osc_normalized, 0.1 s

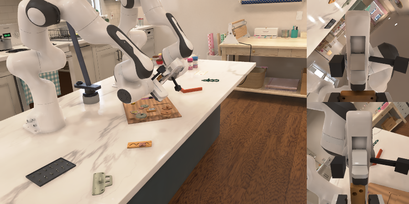R 500 -25 200, 0 100 0, 70 0 -71, 25. L 502 -2 198, 1 -100 0, 71 1 70, 42. Camera 1167 -1151 567, -50 80 -35, 86 51 -6

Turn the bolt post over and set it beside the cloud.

[0.000, 0.000, 0.000, 0.000, 0.000, 0.000, 0.29, 0.000, 0.000, 0.000, 0.000, 0.000, 0.000, 0.21]
